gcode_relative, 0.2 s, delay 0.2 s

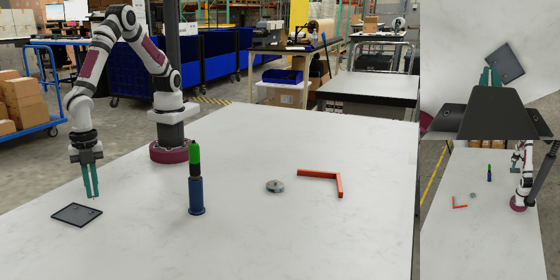R 53 -422 61, 4 -4 -100, -61 -79 0, 6. Camera 748 -943 504, -49 80 -35, 86 51 -3

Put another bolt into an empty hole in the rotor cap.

G91 G1 X19.7 Y36.0 Z8.3 A3.3 B4.6 C11.3 S0.1
